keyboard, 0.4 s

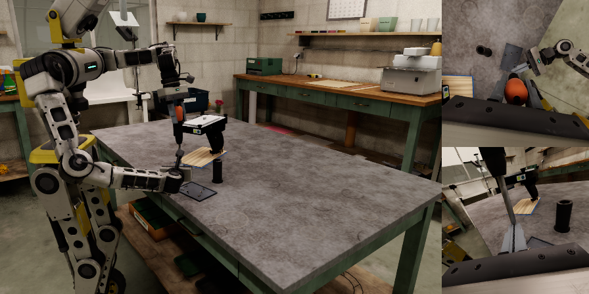R -157 475 1160, 1 13 99, 100 0 -1, 1. L -154 288 1167, 20 97 -16, -63 0 -78, 34. Base. Camera 1336, 0 32 95, 100 0 0

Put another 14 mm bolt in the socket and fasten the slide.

R> x1 L> d1 f1 w2 q25 x10
